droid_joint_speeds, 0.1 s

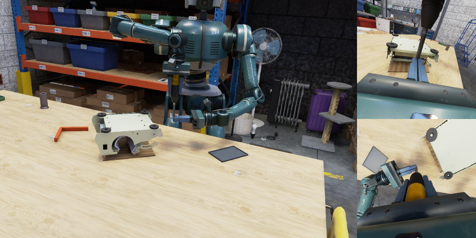R joints 103 34 -102 99 -80 84 63, 465 -128 256, 0 0 -100, 0 -100 0, 35. L joints 31 12 -52 72 -57 43 -95, 465 -119 130, 8 -100 -4, -100 -8 0, 1. Torso joints 421. Base. Camera 1680 -133 579, -94 2 -35, 0 100 6

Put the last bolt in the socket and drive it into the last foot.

[0.02, 0.00, 0.01, -0.01, 0.02, 0.02, 0.00, 1.00, 0.00, 0.00, 0.00, 0.00, 0.00, 0.00, 0.00, 1.00, -0.001, 0.000, 0.000, 0.00]
